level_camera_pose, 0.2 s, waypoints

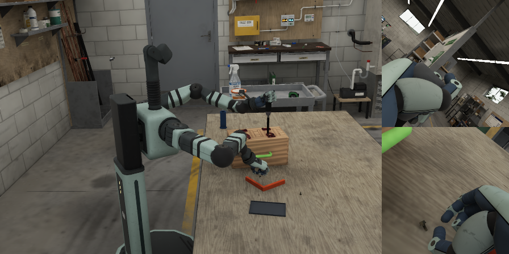R 293 869 1655, 4 96 29, 99 0 -13, 2, tips 15 29 91, 15 50 92, 6 36 63, -8 34 56. L 378 517 1793, 32 -30 -90, -89 23 -39, 0, tips 33 -54 86, 17 -30 64, 5 -28 61, -8 -26 55. Base. Camera 892, -2 34 94, 100 5 0
R573717664504596529599500487002t500500500i500500500m500500500r500500500 L594629698532470410411523461000t500500500i500500500m500500500r500500500 B500500500

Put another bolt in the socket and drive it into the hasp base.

L594630698532470410411523461000t496490494i501494478m500490484r501489486
